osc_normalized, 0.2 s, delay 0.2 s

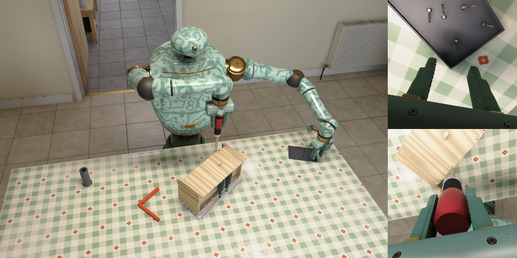R 422 75 352, 0 0 -100, 1 -100 0, 36. L 406 630 42, -1 0 -100, -28 96 0, 44. Base. Camera 1487 -243 1318, -73 14 -67, 18 98 1

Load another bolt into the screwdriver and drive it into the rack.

[0.004, -0.001, -0.010, 0.000, 0.000, 0.000, 1.00, 0.000, 0.000, 0.000, 0.000, 0.000, 0.000, 0.20, 0.000, 0.000, 0.000]
